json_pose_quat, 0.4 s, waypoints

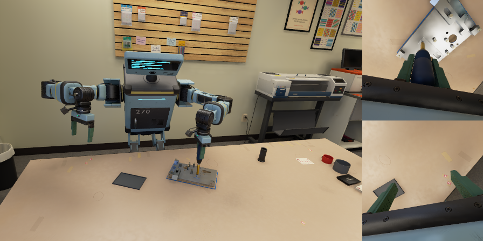R 453 -382 231, 13 -12 -98, -71 -70 0, 110. L 592 196 161, 1 -1 -100, -100 -1 -1, 34. Base. Camera 1467 -184 731, -89 27 -38, 26 96 7
{"right": {"position": [0.453, -0.382, 0.231], "rotation": [0.033, 0.919, -0.383, 0.082], "gripper": 0.110}, "left": {"position": [0.592, 0.196, 0.161], "rotation": [0.003, -0.710, 0.705, -0.007], "gripper": 0.034}, "base": [0.000, 0.000, 0.000]}

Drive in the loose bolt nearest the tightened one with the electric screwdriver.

{"right": {"position": [0.453, -0.382, 0.232]}, "left": {"position": [0.591, 0.197, 0.155], "rotation": [0.005, -0.709, 0.705, 0.001], "gripper": 0.000}}
